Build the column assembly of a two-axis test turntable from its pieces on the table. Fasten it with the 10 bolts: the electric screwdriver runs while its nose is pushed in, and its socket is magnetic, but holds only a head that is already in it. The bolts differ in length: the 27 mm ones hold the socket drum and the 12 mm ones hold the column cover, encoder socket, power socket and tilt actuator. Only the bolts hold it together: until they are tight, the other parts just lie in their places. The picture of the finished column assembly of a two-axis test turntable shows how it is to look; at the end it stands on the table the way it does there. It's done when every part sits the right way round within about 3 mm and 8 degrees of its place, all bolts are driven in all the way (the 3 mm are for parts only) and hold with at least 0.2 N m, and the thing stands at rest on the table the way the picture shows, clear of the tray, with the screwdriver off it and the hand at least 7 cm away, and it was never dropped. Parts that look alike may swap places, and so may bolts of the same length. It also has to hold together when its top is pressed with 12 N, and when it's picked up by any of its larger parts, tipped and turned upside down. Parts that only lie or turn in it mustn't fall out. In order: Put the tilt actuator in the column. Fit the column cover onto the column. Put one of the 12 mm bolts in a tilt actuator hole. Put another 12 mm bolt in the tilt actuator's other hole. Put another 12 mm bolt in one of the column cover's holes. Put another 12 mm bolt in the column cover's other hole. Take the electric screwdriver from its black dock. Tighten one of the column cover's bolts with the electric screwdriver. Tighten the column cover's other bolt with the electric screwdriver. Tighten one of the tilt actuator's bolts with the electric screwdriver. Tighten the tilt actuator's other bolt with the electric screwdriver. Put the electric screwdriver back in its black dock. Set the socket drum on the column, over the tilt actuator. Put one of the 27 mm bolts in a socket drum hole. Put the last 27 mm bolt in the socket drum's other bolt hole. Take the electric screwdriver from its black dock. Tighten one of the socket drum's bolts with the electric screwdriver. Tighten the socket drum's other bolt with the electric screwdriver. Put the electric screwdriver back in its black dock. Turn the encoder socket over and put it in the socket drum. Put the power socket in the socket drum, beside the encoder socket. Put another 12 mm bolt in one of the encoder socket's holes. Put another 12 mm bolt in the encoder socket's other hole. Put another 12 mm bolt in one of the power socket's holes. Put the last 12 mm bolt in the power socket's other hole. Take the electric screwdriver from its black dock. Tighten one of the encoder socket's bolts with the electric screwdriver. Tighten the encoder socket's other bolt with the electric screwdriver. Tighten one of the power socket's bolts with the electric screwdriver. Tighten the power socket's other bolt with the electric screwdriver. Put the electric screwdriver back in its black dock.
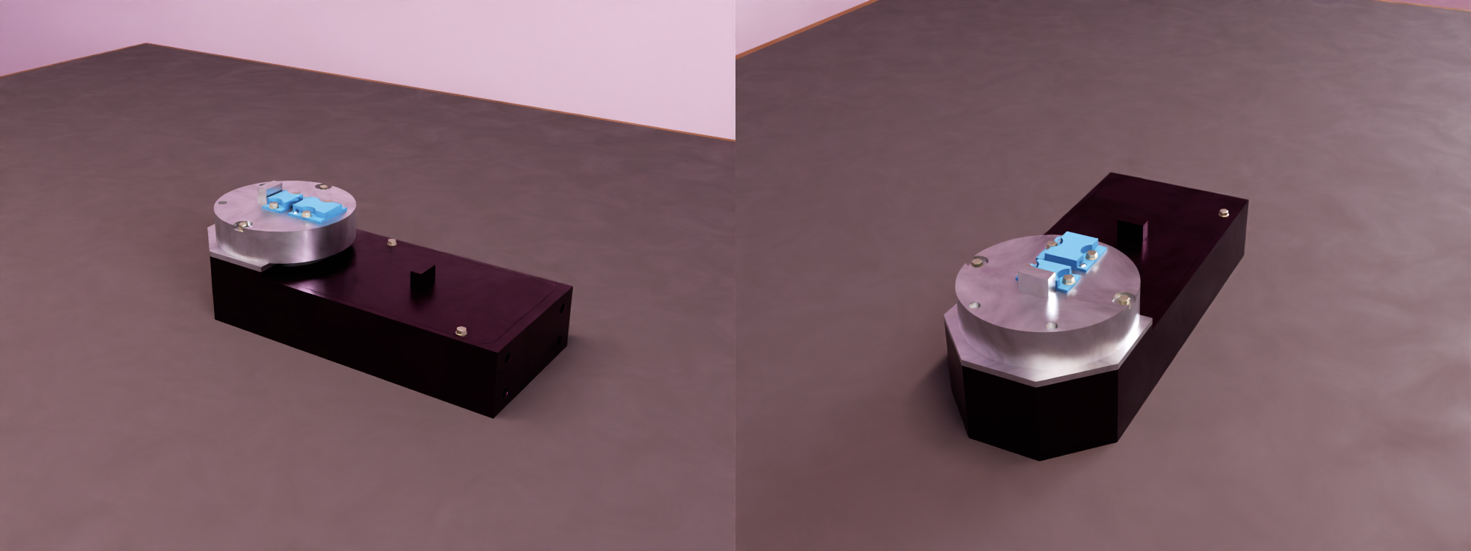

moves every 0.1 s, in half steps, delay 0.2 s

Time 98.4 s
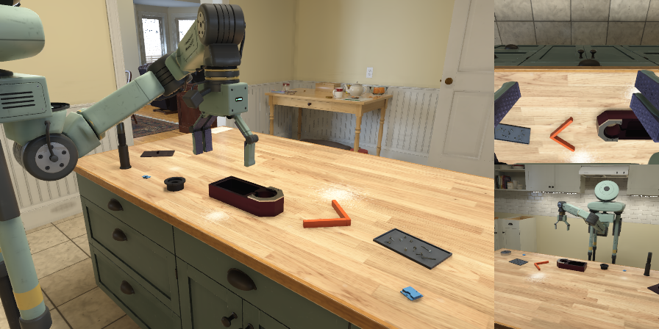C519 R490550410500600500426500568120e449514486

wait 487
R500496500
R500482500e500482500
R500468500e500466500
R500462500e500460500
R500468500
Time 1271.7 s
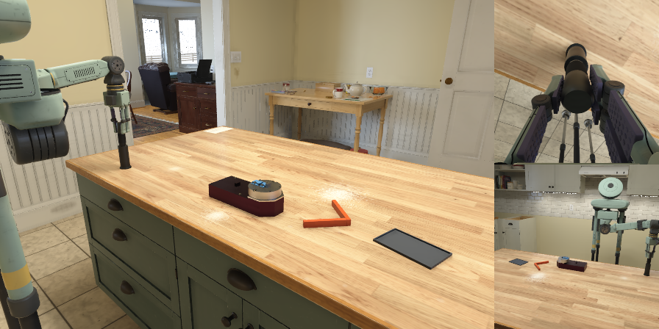C519 R372572586500600500596500472029e324526510

R502462499
R503452500
R501440502
R500430500
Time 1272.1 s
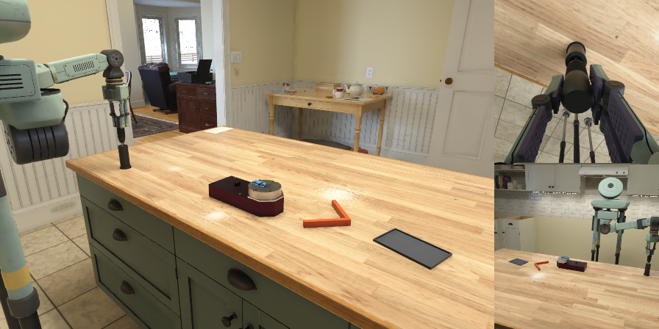C519 R372564585500600500596500472029e326522510

R503420498
R512418493
R531426481
R554444462501500502500
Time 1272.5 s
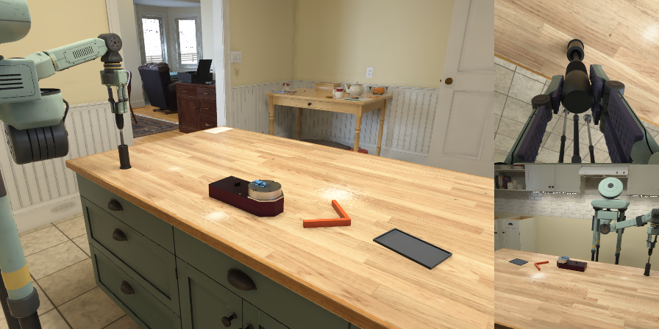C519 R373548585500600500596500472029e330514510

R573462447
R583470437
R584474436e514490504
R583476437
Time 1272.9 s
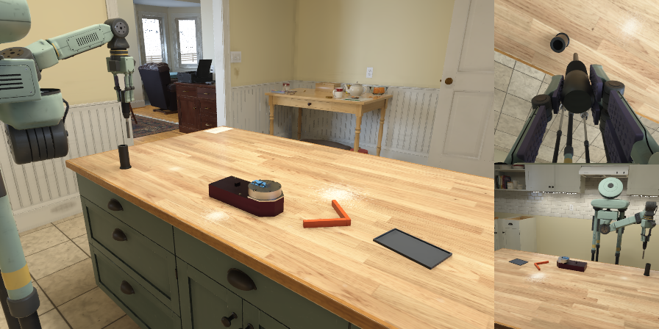C519 R384540577499600501596501472029e332509509

R583476437
R583480437
R584484439e532496515
R584486439
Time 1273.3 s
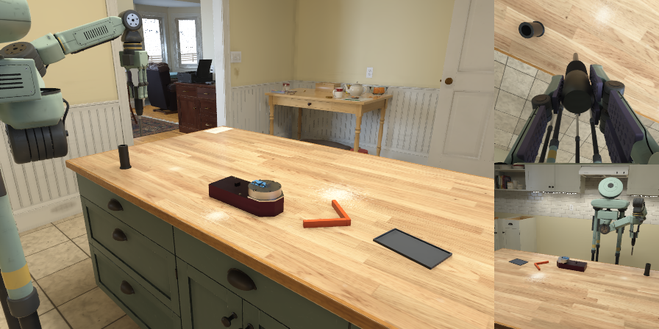C519 R404534562499600501596501472029e337505510

R584488439
R581490438
R583494437
R582500436
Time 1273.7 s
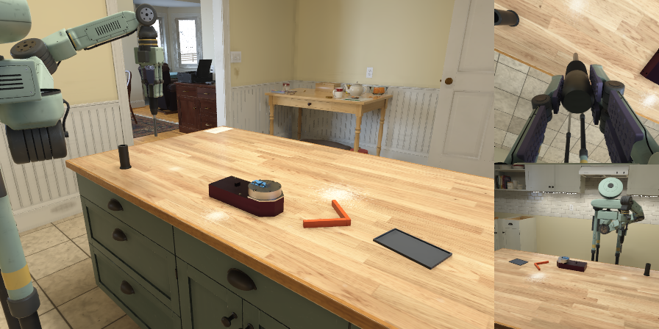C519 R419532550499600500596501473029e343504512

R582504436e548490513
R583502434
R586498435e563498519
R585496433e571508523
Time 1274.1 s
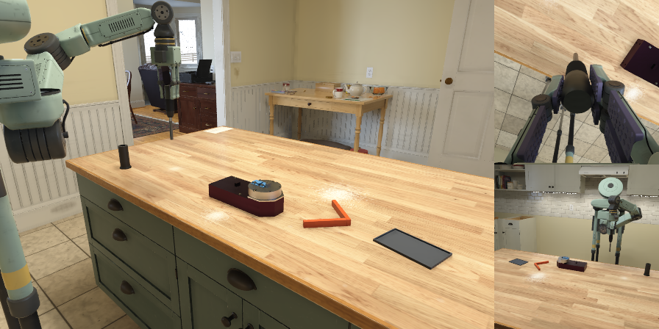C519 R437533537499600501596501472029e353500514

R586496435
R586496435
R588498433e582498504
R582504436e584518510
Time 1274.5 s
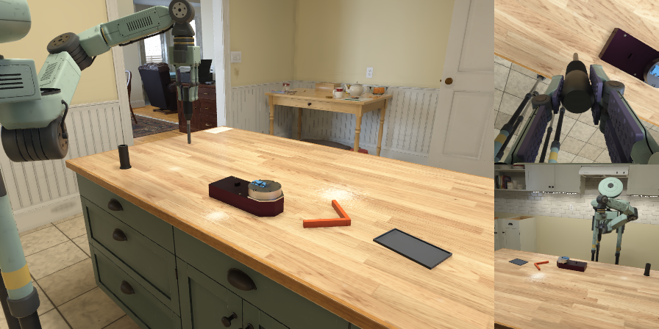C519 R455532523499600500596501472029e367500518

R580512440
R583516437
R583518437
R585522440
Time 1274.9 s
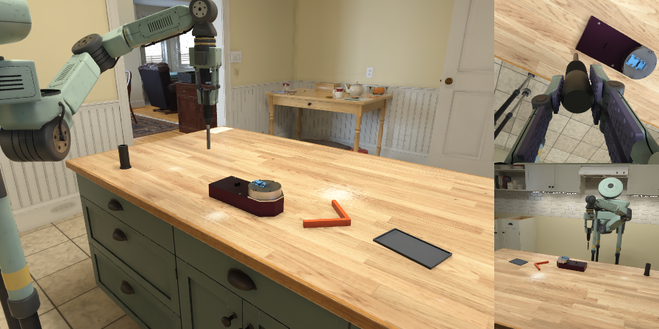C519 R472534510499600500596501472029e385501518

R585524443
R582522443
R581522441
R573524445
